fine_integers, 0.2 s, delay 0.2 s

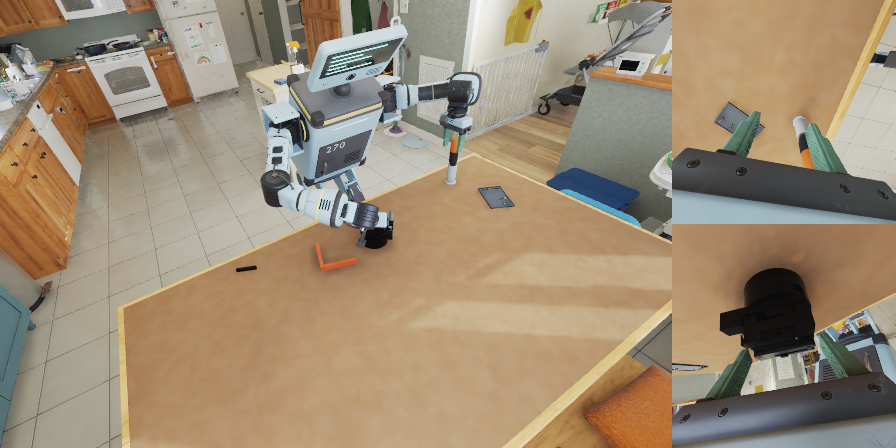R 499 -135 868, -54 47 -70, -66 -75 0, 88. L 447 284 1009, 0 0 -100, -100 1 0, 60. Base. Camera 1265 -639 1617, -70 33 -63, 50 86 -11
49865,-13531,86821,-25035,9372,10515,8839,44714,28367,100889,22065,-22311,-10,6036,0,0,0

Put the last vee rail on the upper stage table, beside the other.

49825,-13580,88101,-25036,9404,10529,9330,44695,28369,100904,22064,-22312,-7,6036,-2,-1,-2
